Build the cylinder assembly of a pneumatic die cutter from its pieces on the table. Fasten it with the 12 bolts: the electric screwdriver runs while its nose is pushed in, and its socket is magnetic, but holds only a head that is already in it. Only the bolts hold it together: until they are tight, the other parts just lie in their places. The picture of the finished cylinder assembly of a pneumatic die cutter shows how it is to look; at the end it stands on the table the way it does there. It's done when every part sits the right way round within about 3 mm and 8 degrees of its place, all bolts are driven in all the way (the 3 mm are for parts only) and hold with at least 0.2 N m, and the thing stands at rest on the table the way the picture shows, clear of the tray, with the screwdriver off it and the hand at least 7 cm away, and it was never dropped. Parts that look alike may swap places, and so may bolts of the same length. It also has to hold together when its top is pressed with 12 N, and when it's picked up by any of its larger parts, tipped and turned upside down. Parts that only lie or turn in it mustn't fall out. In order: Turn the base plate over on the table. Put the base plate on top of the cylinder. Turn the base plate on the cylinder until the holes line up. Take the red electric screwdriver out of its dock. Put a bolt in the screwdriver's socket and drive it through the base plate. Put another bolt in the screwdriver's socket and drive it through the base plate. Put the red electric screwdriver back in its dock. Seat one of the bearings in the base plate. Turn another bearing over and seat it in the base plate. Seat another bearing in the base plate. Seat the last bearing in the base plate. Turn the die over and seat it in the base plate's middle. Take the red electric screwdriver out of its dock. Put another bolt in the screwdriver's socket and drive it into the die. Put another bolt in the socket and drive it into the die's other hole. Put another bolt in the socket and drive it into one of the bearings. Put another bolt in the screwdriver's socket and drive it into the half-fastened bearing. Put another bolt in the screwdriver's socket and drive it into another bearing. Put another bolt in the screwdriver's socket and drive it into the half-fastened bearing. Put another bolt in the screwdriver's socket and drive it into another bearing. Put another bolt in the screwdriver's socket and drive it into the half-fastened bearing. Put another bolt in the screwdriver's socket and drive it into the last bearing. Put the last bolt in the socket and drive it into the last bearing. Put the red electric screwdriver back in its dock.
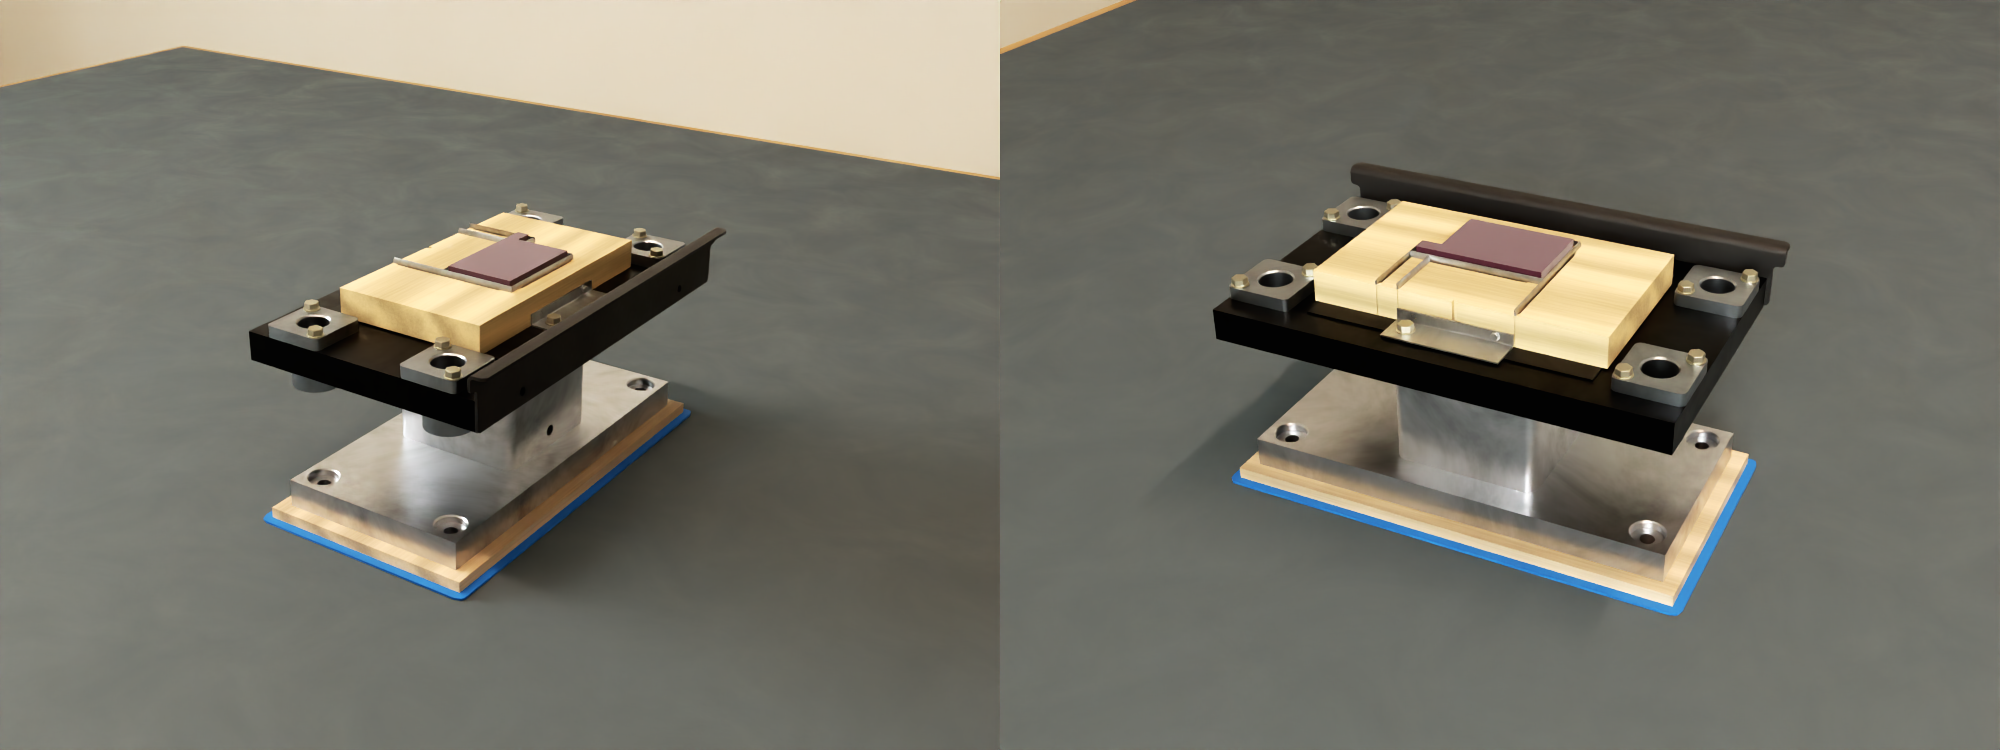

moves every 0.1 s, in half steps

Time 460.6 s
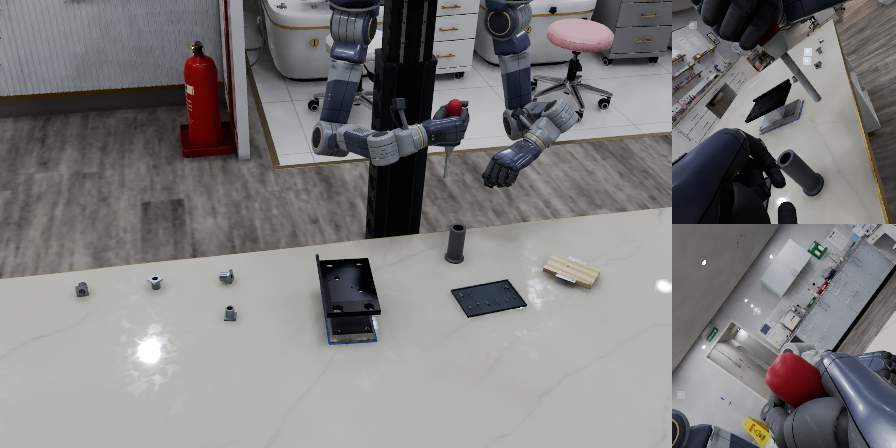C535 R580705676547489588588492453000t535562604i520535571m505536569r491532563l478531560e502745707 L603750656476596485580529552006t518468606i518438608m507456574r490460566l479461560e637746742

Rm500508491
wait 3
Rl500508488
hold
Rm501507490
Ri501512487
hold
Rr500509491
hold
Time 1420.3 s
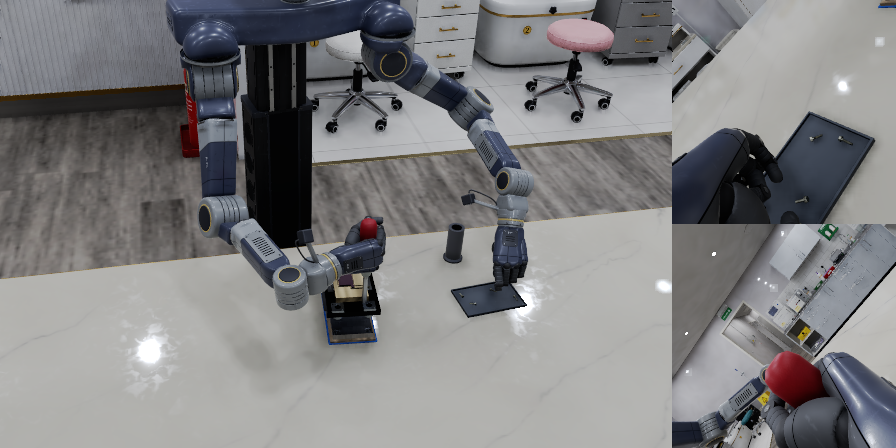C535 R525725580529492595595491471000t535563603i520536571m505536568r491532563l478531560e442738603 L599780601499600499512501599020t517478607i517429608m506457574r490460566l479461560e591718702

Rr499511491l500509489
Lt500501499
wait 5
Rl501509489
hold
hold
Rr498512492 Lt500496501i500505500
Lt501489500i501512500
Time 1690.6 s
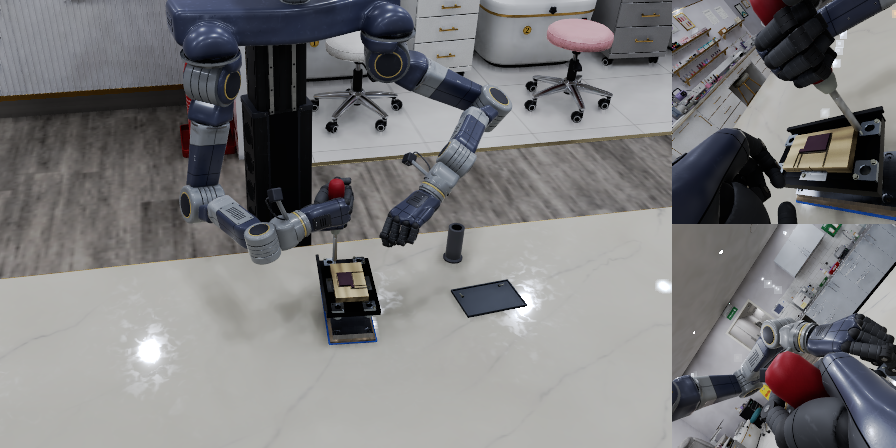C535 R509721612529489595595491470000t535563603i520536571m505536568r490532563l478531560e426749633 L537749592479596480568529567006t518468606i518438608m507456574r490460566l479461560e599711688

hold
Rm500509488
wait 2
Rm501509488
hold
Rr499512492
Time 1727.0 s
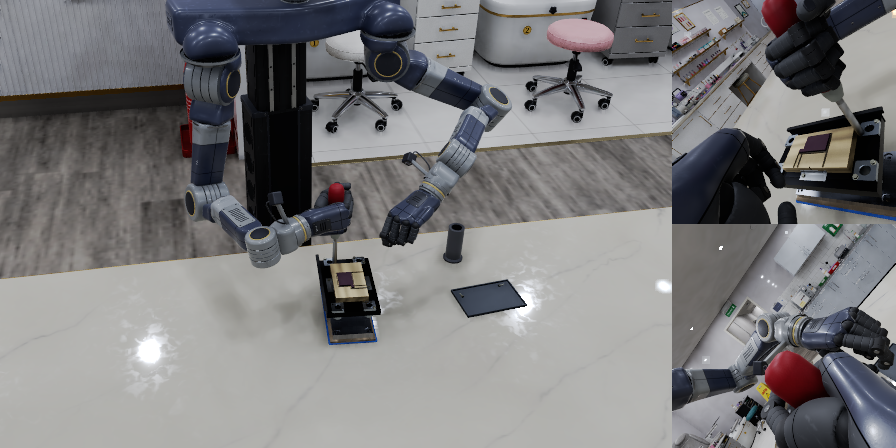C535 R509725613529492595595491470000t535563603i520536571m506536568r491533563l478531560e429749635 L537749592479596480568529567006t518468606i518438608m507456574r490460566l479461560e599710688

hold
hold
hold
hold
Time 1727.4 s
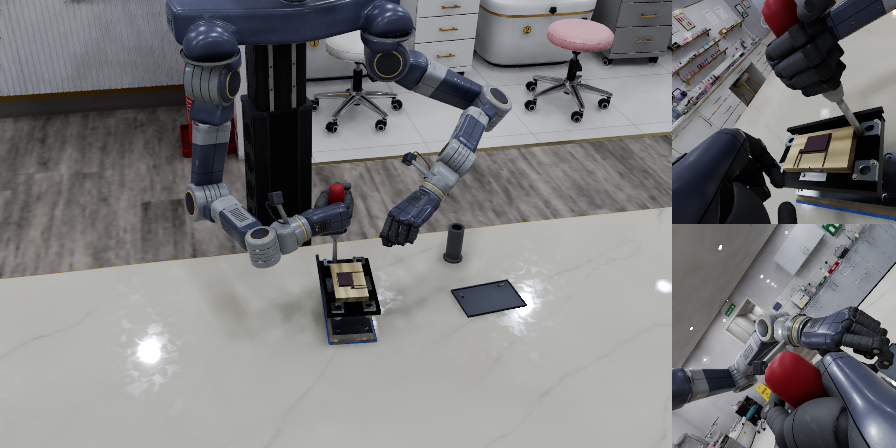C535 R509725613529492595595491470000t535563603i520536571m506536568r491533563l478531560e429749635 L537749592479596480568529567006t518468606i518438608m507456574r490460566l479461560e599710688

R497510500
Ri503510484
Rr498511491
hold
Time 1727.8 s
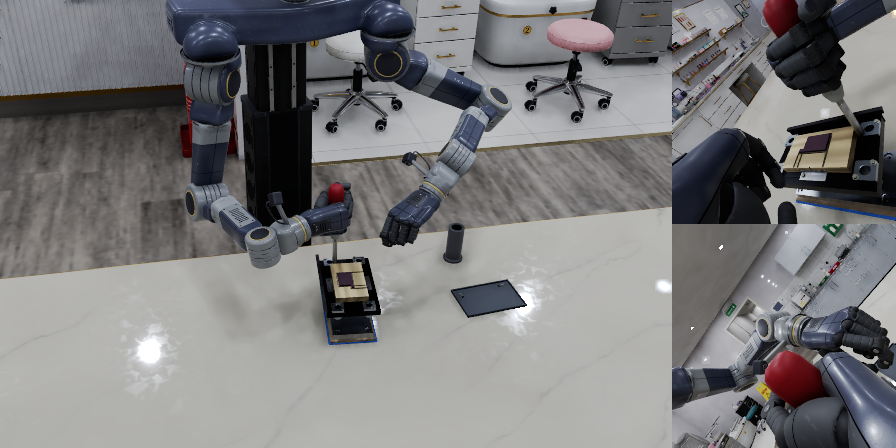C535 R509725613529492595595490471000t535563603i520535571m506536568r491532563l478531560e429749635 L537749592479596480568529567006t518468606i518438608m507456574r490460566l479461560e599710688

hold
hold
hold
hold
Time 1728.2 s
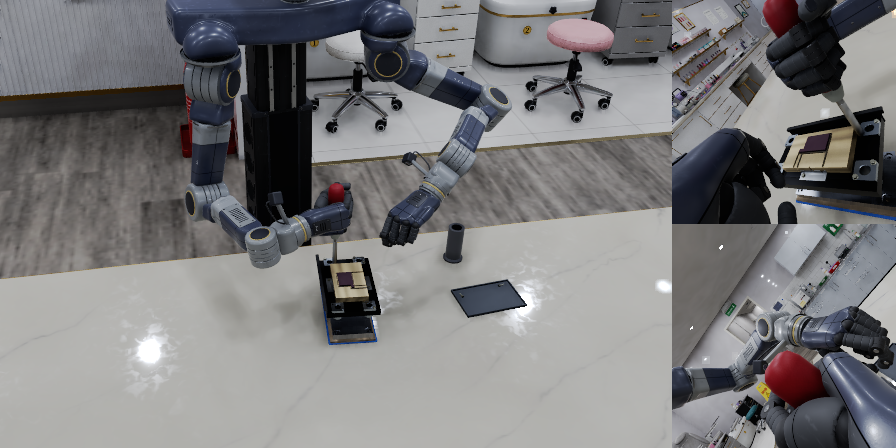C535 R509725613529492595595490470000t535562603i520536571m506536568r491532563l478531560e429749635 L537749592479596480568529567006t518468606i518438608m507456574r490460566l479461560e599710688

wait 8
Ri502510484
hold
hold
Rl500508488
hold
hold
Rr499512492
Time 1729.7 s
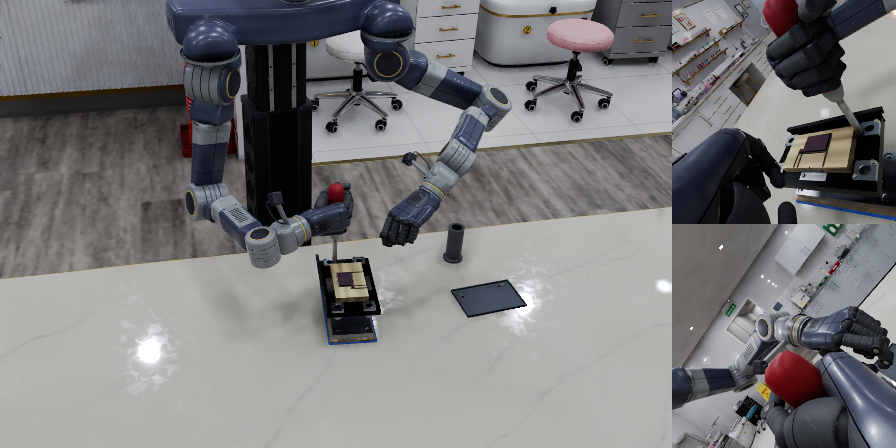C535 R509725613529492595595490470000t535562603i520536571m506536568r491532563l478531560e429749635 L537749592479596480568529567006t518468606i518438608m507456574r490460566l479461560e599710688

hold
hold
R499510499
hold
hold
hold
hold
Rm499509488
hold
hold
hold
hold
Rr498511491
hold
hold
Rm500509488l501509489
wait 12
Rr499512492
hold
hold
Rl500508489
Lt500498498i500503502
Lt501493491i499505511
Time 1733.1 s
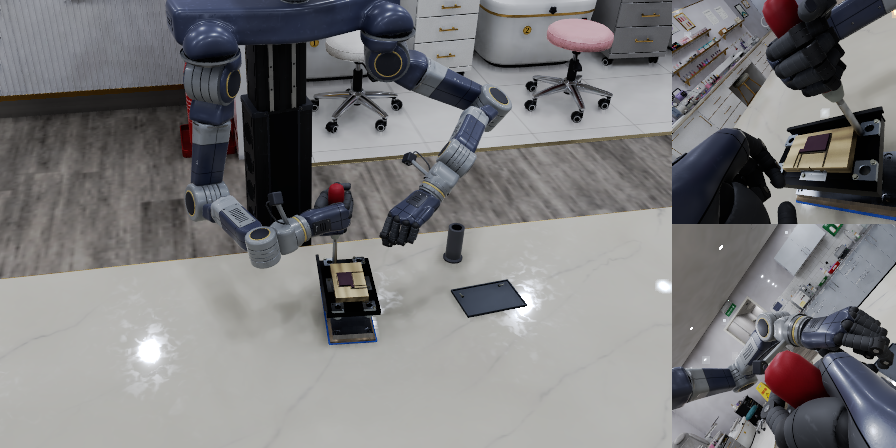C535 R509725613529492595595490470000t535562603i520536571m505536568r491532563l478531560e429749635 L537749592479596480568529567005t518468606i518439608m507456574r490460566l479461560e599710688

Lt502491485i499508516
Lt503491481i500511512l499500500
hold
Lt501497490
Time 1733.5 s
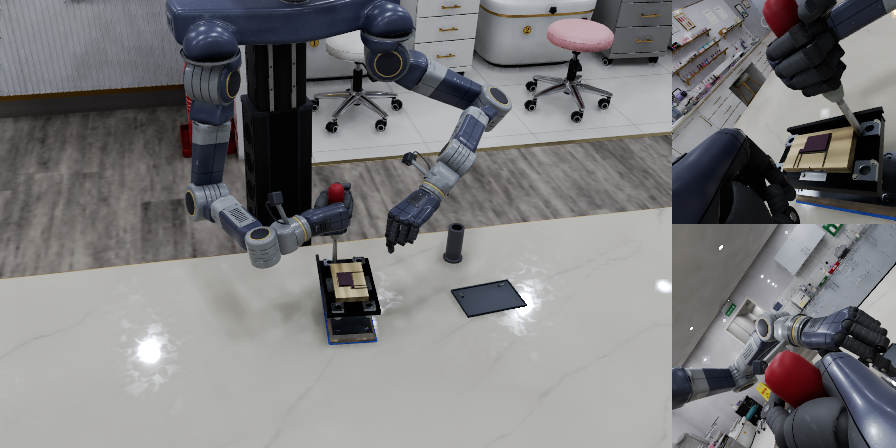C535 R509725613529492595595490470000t535562603i520536571m505536568r491532563l478531560e429749635 L537749592479596480568529567000t521457587i517449625m507456574r490460566l478461560e599710688

Lt500498494i500504499
Lt500499496i500504499
Li500504499
Rr498511491 Li500502500
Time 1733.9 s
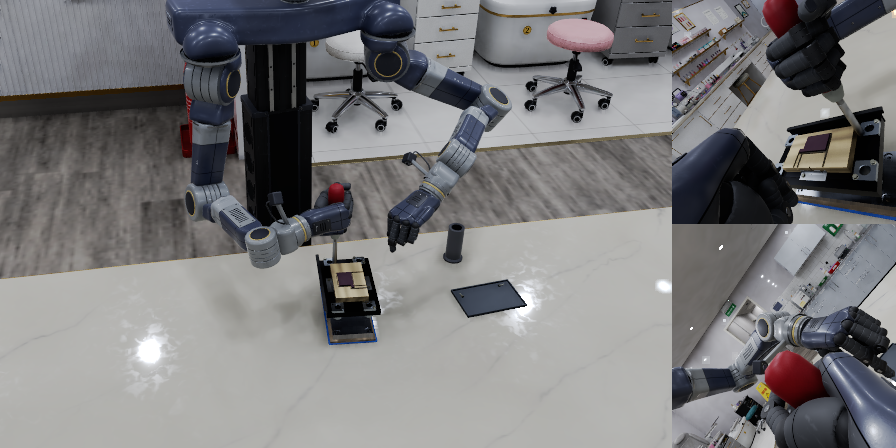C535 R509725613529492595595490470000t535562603i520536571m505536568r491532563l478531560e429749635 L537749592479596480568529567000t521455581i517454624m507456574r490460566l478461560e599710688

Ri503510484 Li500498501
Li500498501
hold
L503504500
